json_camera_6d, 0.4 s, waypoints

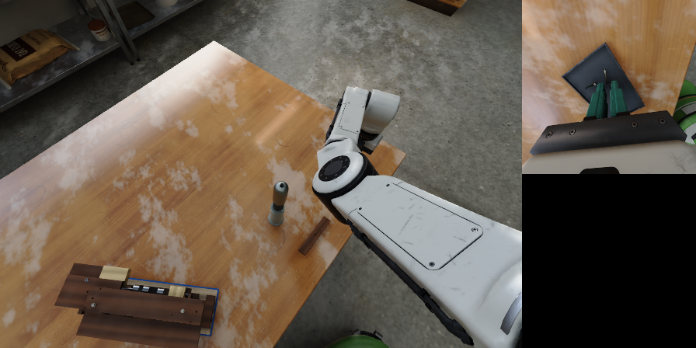R 306 -64 815, 0 47 88, 79 54 -29, 12. Base. Head -24 62. Camera 717, 0 -47 -88
{"arm": {"position": [0.306, -0.064, 0.815], "rotation": [0.610, -0.702, 0.369, 0.793, 0.538, -0.287], "gripper": 0.012}, "base": [0.000, 0.000, 0.000], "head": [-0.419, 1.081]}

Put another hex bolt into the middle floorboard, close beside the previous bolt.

{"arm": {"position": [0.304, -0.058, 0.827], "rotation": [0.610, -0.702, 0.368, 0.793, 0.538, -0.287], "gripper": 0.012}, "base": [0.000, 0.000, 0.000], "head": [-0.418, 1.081]}
